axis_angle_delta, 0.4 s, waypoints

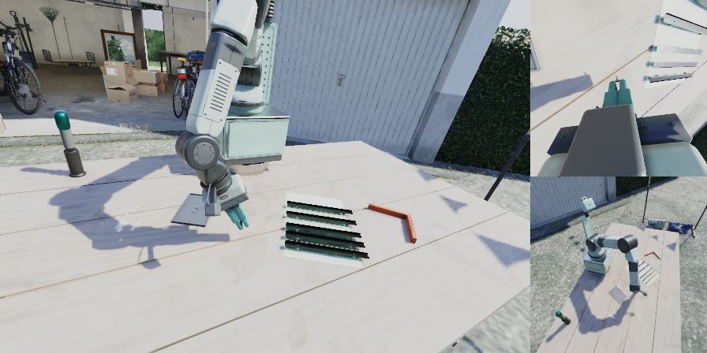R 420 -178 59, 8 46 -88, 22 86 47, 6. Camera 861 -373 451, -77 43 -47, 43 90 11

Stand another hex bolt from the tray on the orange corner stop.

position: 7.4 9.1 0.4; rotation: 0.38 -0.56 0.74 27.3; gripper: 0.6
